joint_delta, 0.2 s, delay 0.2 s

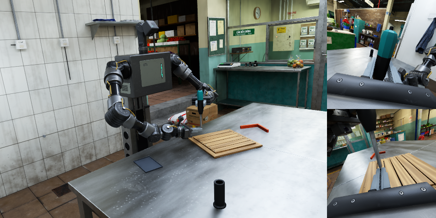R joints 57 33 -113 98 30 2 -122, 515 -8 94, 42 90 -11, 91 -42 0, 2. L joints 34 32 -59 119 -2 -20 -134, 524 -6 246, 57 -82 0, -82 -57 0, 32. Torso joints 731. Base. Camera 1369 -1083 588, -71 66 -25, 69 72 -7

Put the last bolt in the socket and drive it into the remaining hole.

R500500501501503502499501 L493498498492504509491469 B500500500
